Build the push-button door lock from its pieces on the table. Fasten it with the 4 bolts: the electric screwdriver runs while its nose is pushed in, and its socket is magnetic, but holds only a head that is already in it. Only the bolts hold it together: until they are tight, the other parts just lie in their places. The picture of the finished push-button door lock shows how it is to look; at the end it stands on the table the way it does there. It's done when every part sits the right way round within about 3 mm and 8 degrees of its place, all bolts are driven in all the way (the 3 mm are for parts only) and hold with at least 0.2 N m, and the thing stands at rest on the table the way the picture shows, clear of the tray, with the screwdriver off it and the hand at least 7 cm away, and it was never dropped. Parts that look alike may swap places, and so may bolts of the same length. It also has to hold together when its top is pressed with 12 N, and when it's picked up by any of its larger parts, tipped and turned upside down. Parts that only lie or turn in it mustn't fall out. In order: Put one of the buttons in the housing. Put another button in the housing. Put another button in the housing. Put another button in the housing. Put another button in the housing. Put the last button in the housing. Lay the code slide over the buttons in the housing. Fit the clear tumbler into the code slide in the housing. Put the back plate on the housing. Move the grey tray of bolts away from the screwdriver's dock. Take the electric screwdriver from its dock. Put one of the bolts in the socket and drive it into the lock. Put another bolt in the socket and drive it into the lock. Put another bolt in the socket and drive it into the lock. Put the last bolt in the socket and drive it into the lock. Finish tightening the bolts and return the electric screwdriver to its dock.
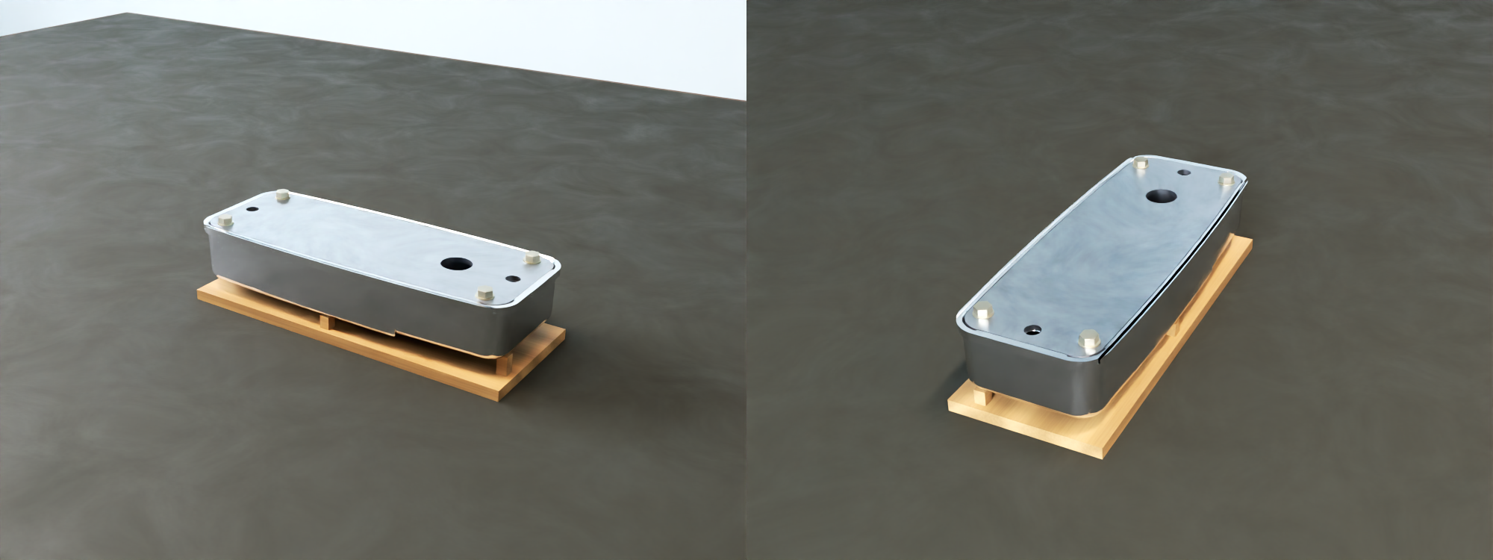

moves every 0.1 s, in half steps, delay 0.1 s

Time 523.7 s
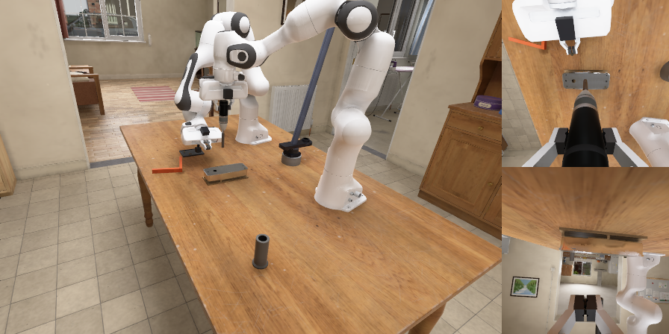C527 R461632547546540421585506552002e475505624 L476582537500600500586500550037e585495502

R511492485481502479500 L452502526499470502500
L469510522499480502500
R500500500499500497500 L485508515
L495504507500498500500
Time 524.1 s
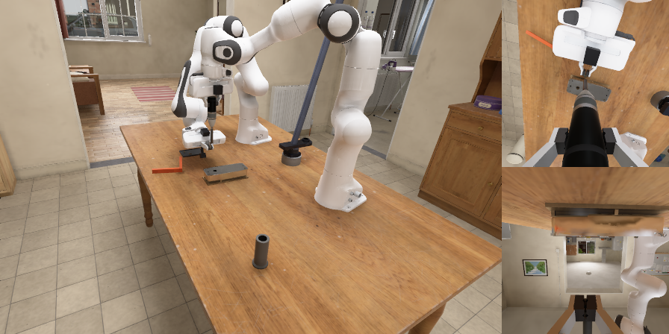C527 R464630543549521415587500550002e468509622 L465581542500600499572501570037e573497503

hold
hold
hold
hold
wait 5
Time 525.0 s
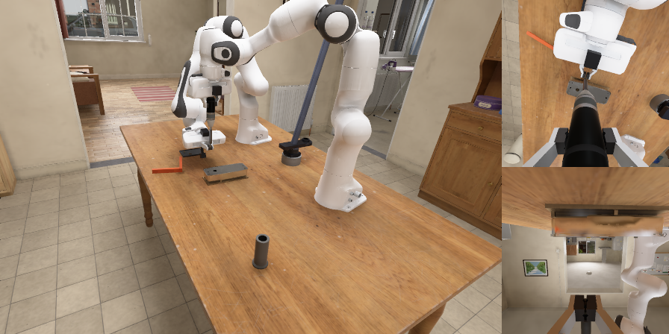C527 R464630543549521415587500550002e468509622 L464582543500600499571501570037e572497503

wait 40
L500500500
L497502503
L496506505
L498508504
L500506500
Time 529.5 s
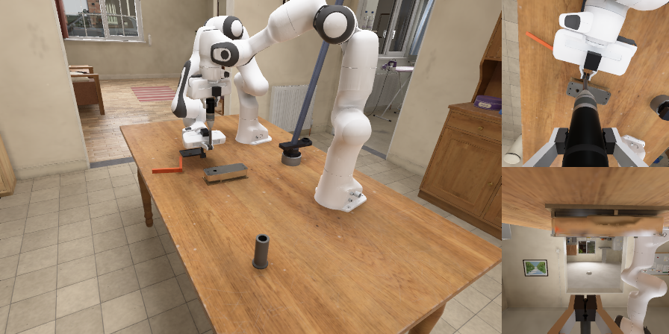C527 R464630543549521415587500550002e468509622 L464583544500600499571500570037e571498503

L500506500
L500508500
L500508500
L501510498
